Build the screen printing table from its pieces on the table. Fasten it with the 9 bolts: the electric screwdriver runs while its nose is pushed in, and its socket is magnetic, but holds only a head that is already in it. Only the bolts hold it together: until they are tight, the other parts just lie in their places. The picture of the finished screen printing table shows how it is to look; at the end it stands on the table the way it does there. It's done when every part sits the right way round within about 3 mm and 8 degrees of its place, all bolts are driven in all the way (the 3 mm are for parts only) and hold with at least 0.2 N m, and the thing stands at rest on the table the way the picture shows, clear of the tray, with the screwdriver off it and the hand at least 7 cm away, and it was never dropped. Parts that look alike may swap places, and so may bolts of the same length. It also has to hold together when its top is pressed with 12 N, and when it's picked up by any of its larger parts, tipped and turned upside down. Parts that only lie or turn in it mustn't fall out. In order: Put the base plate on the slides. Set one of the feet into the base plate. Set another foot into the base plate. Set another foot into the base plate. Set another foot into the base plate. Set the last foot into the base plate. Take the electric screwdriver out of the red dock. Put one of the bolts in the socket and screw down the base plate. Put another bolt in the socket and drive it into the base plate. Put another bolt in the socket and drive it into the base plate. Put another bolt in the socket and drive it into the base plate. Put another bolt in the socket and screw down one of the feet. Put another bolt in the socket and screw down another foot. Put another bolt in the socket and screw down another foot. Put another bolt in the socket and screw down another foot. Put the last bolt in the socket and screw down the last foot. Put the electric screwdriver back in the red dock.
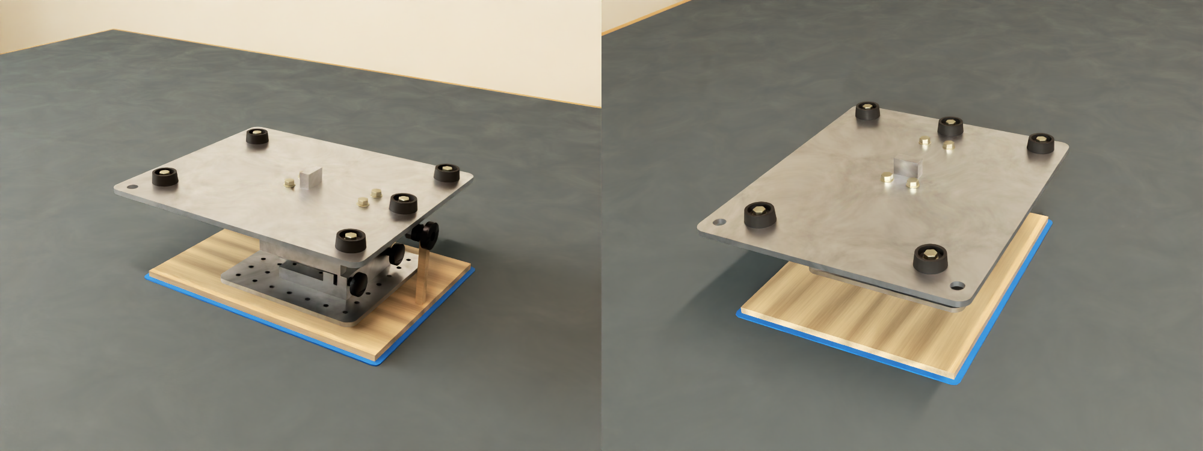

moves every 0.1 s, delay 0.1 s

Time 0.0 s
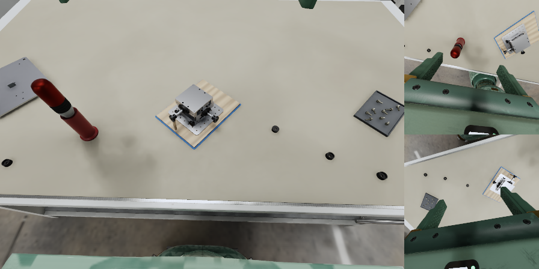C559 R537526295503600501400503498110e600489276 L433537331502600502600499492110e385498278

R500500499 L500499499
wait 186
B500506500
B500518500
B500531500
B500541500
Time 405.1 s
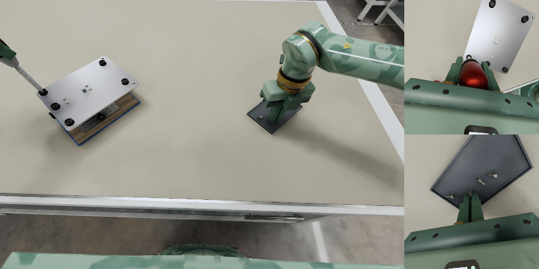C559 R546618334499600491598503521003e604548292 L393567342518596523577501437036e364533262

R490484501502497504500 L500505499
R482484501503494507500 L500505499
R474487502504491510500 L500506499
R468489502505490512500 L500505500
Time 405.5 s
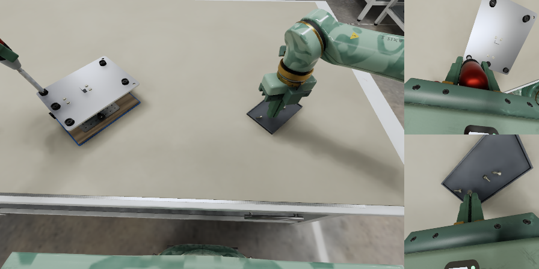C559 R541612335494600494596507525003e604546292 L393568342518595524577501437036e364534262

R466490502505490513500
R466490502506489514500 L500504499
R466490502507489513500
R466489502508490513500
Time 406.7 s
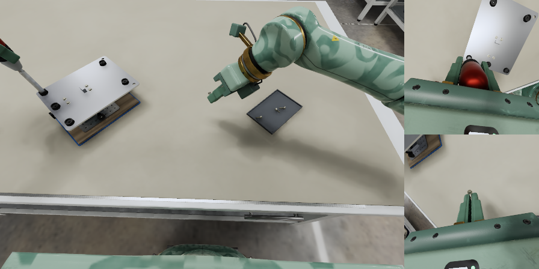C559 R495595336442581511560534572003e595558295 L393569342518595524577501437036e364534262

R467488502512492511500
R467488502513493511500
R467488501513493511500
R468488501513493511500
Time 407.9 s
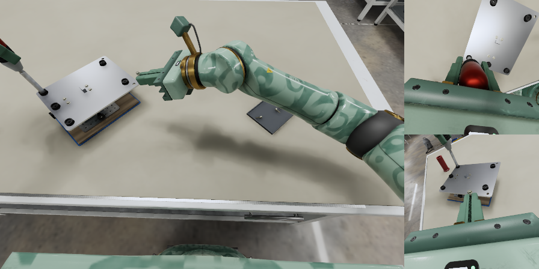C559 R453577336409534523525502597003e574575296 L393570342518595524577501437036e364534262

R492496500
R498498500501500501500
L500504499
hold
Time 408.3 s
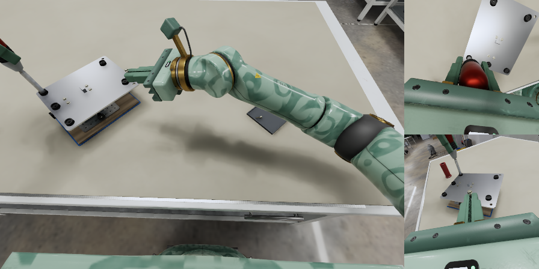C559 R448575335407528524524496597003e571577295 L393570342518595524577501437036e364534262

hold
L500504500
hold
hold
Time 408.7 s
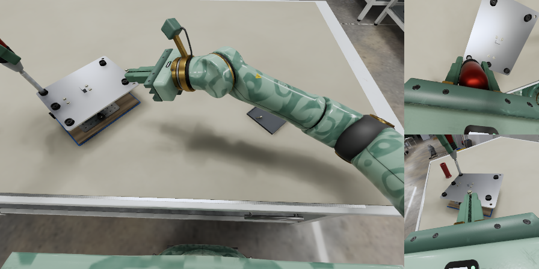C559 R448575335407527524524496597003e571577295 L393570342518595524577501437036e364534262

hold
hold
L500502499
L500500499
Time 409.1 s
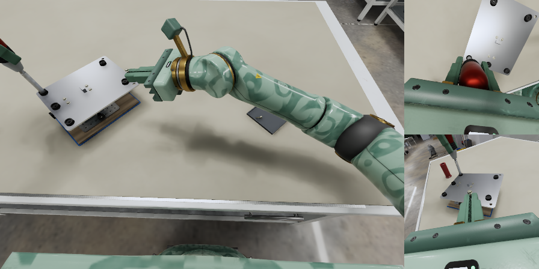C559 R448575335407528524524496597003e571577295 L393570342518595524577501437036e364534262

L500497499
L500496499
L500496499
hold
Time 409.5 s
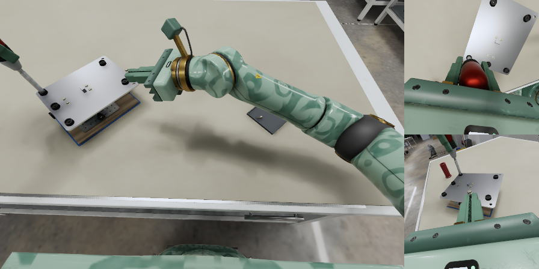C559 R449575335407528524524496597003e571577295 L393569342518595523577501437036e364534261

hold
L501498499
Re492516492 Le504524508
hold
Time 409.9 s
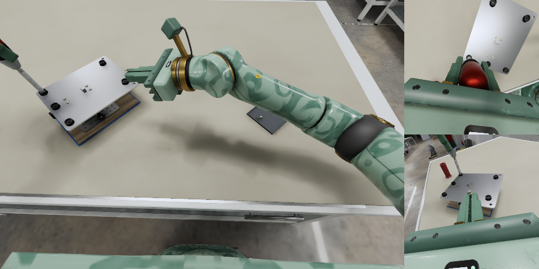C559 R449575335407528524524496597003e571577295 L393568342518595524577501437036e364534262

hold
hold
hold
hold
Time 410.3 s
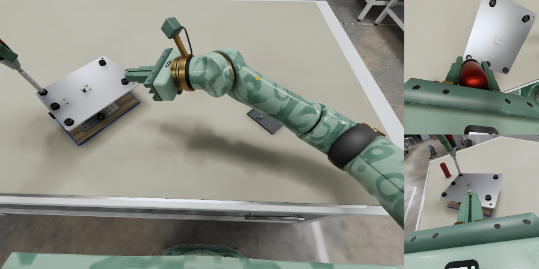C559 R449574335407528524524496597003e569580293 L393568342518595523577501437036e365539264

hold
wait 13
L500498499500500499500
hold
hold
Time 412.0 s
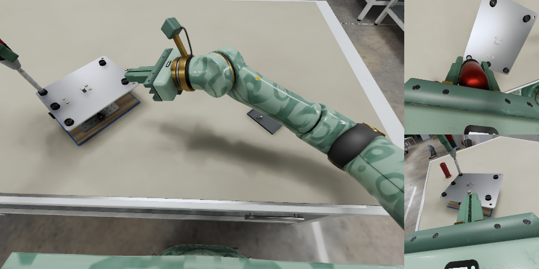C559 R449575335407528524524496597003e569580293 L393568342518595523577501437036e365540263

hold
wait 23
L501497499
L501492499
L504486499500501500500
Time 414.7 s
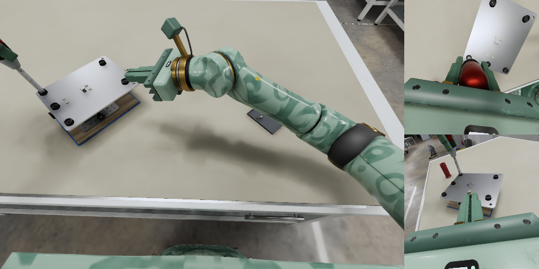C559 R449575335407528524524496597003e569580293 L393568342519595523577500437036e365539263

L510479499500502500500
L522477498500503500500
L536478498500505500500
L545481497500507501500
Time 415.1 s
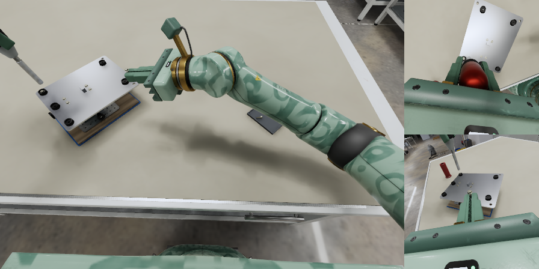C559 R449575335407528524524496597003e569580293 L400560341520595523575500434036e367537267

L547482496500507501500
L546481496500507500500
L546480495499508499500
L546480494500508499500
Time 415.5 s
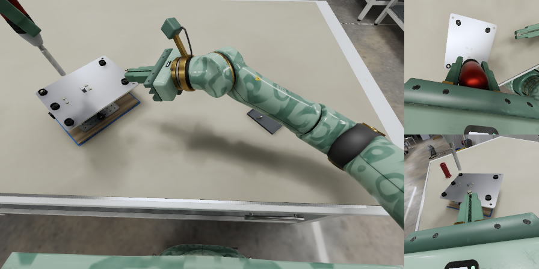C559 R449575335407528524524496597003e569580293 L420552340521596520567501426036e372534276

L547480495500507500500
L547481495500507500500
L547482495500507499500
L545484495500507499500
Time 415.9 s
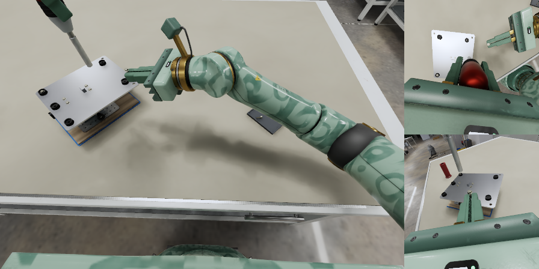C559 R448575335407528524524496597003e569580293 L441544338523596517559500419036e380527286

L541486495501507499500
L532490496501505500500
L519497497500503500500e512501509
L508501499
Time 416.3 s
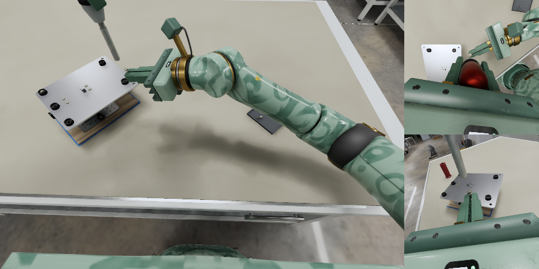C559 R448575335407528524524496597003e569581293 L457540337525596516552501414036e389522293

L502501499
hold
hold
hold
hold
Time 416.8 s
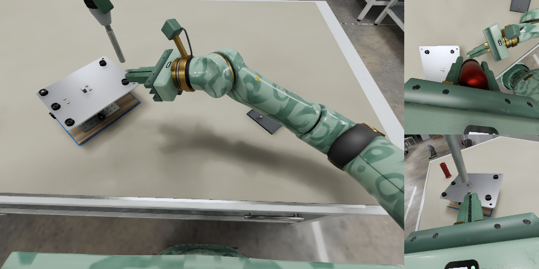C559 R449575336407528524524496597003e569581293 L458541337525596515551500414036e391524295

hold
L500499499
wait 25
L500500499
L500505500
L500510500
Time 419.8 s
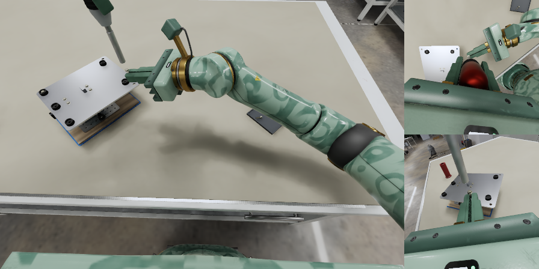C559 R449575336407528524524496597003e569581293 L458542337525596515551500414036e391524295

L500510500
L500506499
L499503499
L499502499
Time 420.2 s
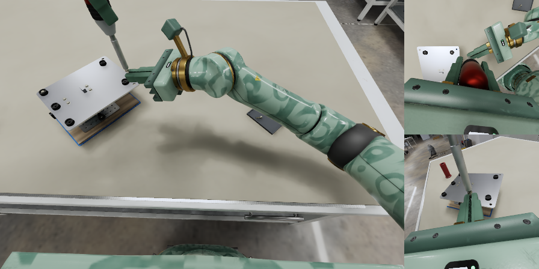C559 R449575336407528524524496597003e569581293 L458546337525596515551500414036e390527295

L500501498
L501499498
L502499499
L501499500
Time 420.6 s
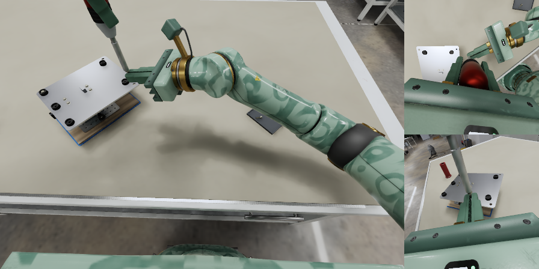C559 R449575336407528524524496597003e569581293 L458547337525596515551500414036e390528295

hold
L499500500501498500500
L499500500501491500500
R500498499 L499499500500484500500
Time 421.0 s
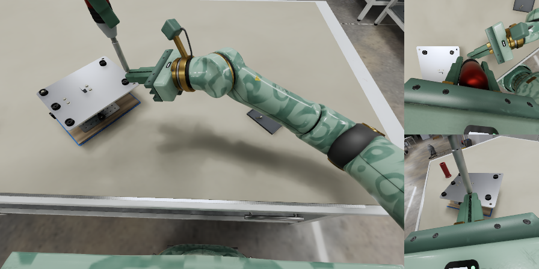C559 R449575336407528524524496597003e569581293 L458547337525595516554500416036e390528295

L499498500500482500500
L499499499500482500500
L499499500500481500500
L499499500500481500500
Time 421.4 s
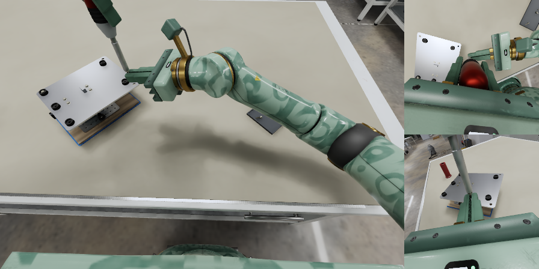C559 R448575336407528524524496597003e569581293 L457547338520595522575500433036e389524294

L499498500501482500500
L499498499501482500500
L499498499500481500500
L499497500500481501500
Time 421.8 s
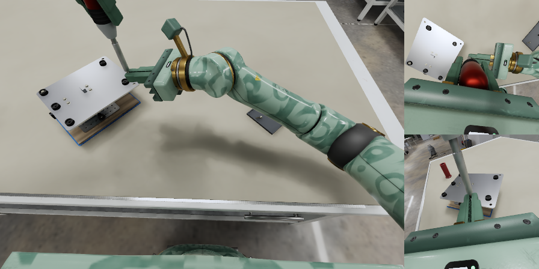C559 R448575336407527524524496597003e569581293 L457547339513595527590500457036e389521293

L499497500500482500500
L499498499501482500500
L498498499501482500500
L498497499500482500500
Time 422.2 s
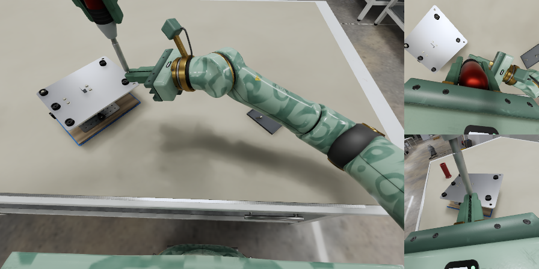C559 R449575336407527524524496597003e569581293 L456547339505595530599500484036e391515292

L499497499500481500500
L499498499501485501500
L500498499501495501500
L500499499500504500500
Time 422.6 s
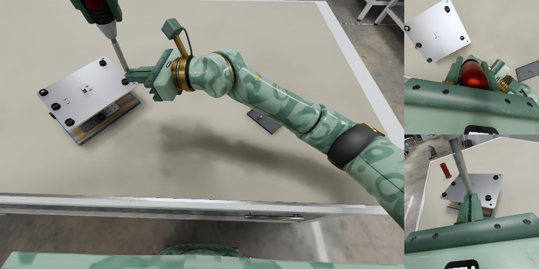C559 R448575336407527524524496597003e569581293 L455547339498595530600500507036e393511292

L500499499500508500500
L500499499500507500500
L500498499500504500500
hold
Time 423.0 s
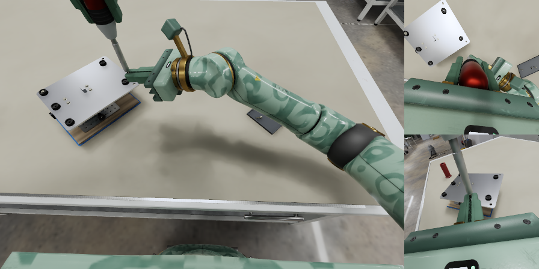C559 R448575336407528524524496597003e569581293 L455547339501595530600499498036e392512292

hold
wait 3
Le501466485
Re500501501
L500496498
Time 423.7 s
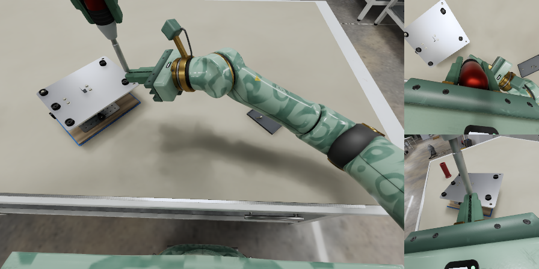C559 R449576336407528524524496597003e569581292 L456548339501595530600500497036e392507289

hold
hold
hold
hold
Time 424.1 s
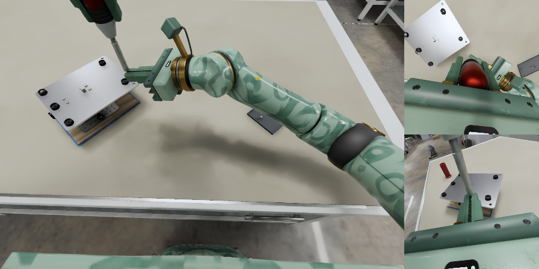C559 R448575335407528524524496597003e569580293 L455547339501595530600500498036e392504288

hold
hold
hold
hold
hold
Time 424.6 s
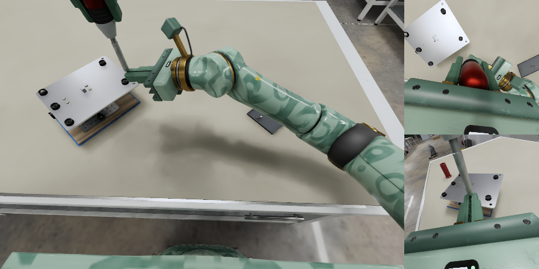C559 R448574335407527524524496597003e569580293 L455547339501595530600500498036e392504288

L500497499
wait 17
R500501499500500500514
R500501499500500500513
hold
hold
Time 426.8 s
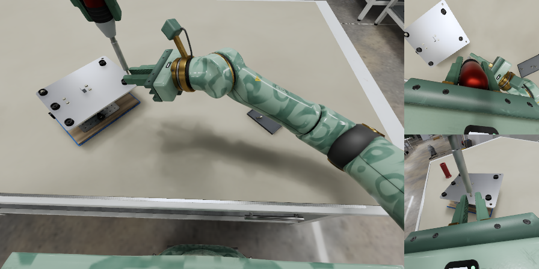C559 R448575335407527524524496597016e569581293 L455546339501595530600500497036e392504288

hold
R500498499
R503498498 L500496499
R511496495 L498489498500501500500
R520496493497500499495 L493485496500504501500
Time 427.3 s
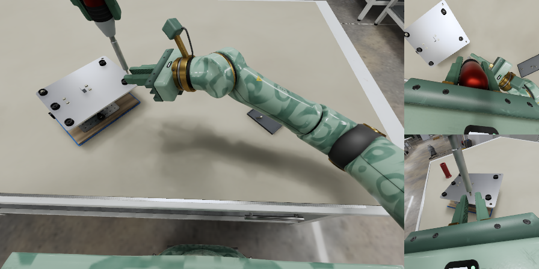C559 R450574335407527524524496597016e569581293 L455546339501596530600500497036e392504288

R530499495486504498500 L481494494500509501500
R535504497476508497500 L470506492499514500500
R533510498470510495500 L463512492499517500500
R530513498468512494500 L462512492499518500500
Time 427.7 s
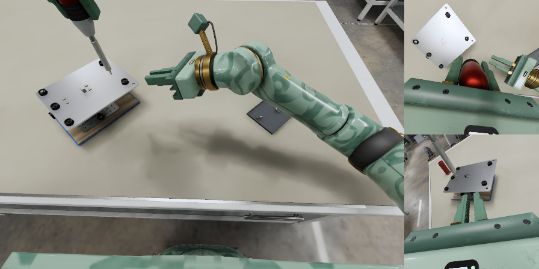C559 R463575334410537524532519593011e579580291 L446545336505596529598500481036e385507284

R529514499467515494500 L463512493499518501500
R529514499468516494500 L465512494499518501500
R530515498469518494500 L465511494500518500500
R530515498470519494500 L464511493500517500500
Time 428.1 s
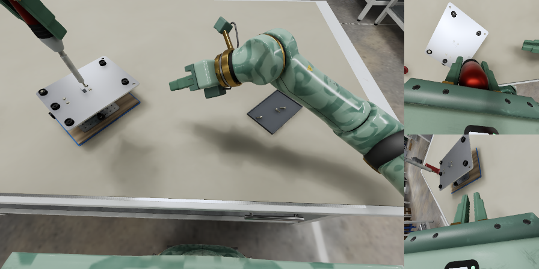C559 R475583336419555521553554565011e585578290 L430551333512596525589500455036e373517274

R530515499471521493500 L463512492500517500500
R530515500472522492500 L464512493501518500500
R530514500473523492500 L466512494501517500500
R530513499474524492500 L470512495501515500500
